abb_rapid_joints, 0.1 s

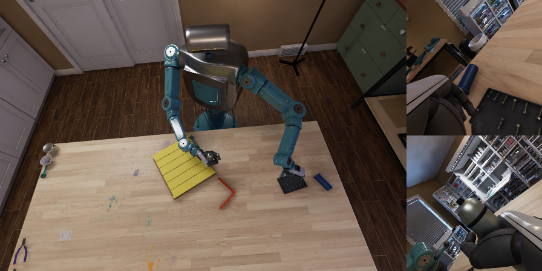R joints 68 -13 -63 42 139 -38 -6, 514 268 200, -55 83 0, 83 55 0, 0, tips 35 63 103, 20 37 69, 6 36 69. L joints 28 73 -22 83 36 -97 108, 397 669 61, -2 5 -100, 32 -95 -6, 3, tips 18 -34 107, 18 -60 107, 6 -44 74. Torso joints 233. Base. Camera 850 386 1157, -38 -25 -89, -44 90 -6
T_ROB_R: MoveAbsJ [68.0,-13.3,-63.0,41.8,138.7,-37.9,-6.2], vmax, fine, tool0;
T_ROB_R: g_MoveTo 0.0;
T_ROB_R: Set_thumb [35.5,63.3,102.9];
T_ROB_R: Set_index [20.2,36.7,69.2];
T_ROB_R: Set_middle [6.1,36.1,68.6];
T_ROB_L: MoveAbsJ [28.4,72.7,-21.8,83.1,35.8,-97.4,107.6], vmax, fine, tool0;
T_ROB_L: g_MoveTo 2.9;
T_ROB_L: Set_thumb [17.8,-33.8,106.7];
T_ROB_L: Set_index [18.2,-59.9,107.4];
T_ROB_L: Set_middle [5.8,-43.6,74.0];
Set_torso [233.4];
Set_base [0.0,0.0,0.0];

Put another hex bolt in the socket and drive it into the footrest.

T_ROB_R: MoveAbsJ [67.2,-13.6,-62.4,40.9,139.2,-38.4,-6.8], vmax, fine, tool0;
T_ROB_R: Set_thumb [34.7,64.7,102.0];
T_ROB_R: Set_index [21.1,45.6,57.3];
T_ROB_R: Set_middle [5.1,46.1,57.6];
T_ROB_L: MoveAbsJ [28.5,72.6,-21.8,82.9,35.7,-97.4,107.5], vmax, fine, tool0;
T_ROB_L: Set_thumb [17.9,-33.5,106.7];
T_ROB_L: Set_index [18.2,-59.2,107.4];
T_ROB_L: Set_middle [5.7,-43.6,74.2];
Set_base [0.0,0.1,0.0];
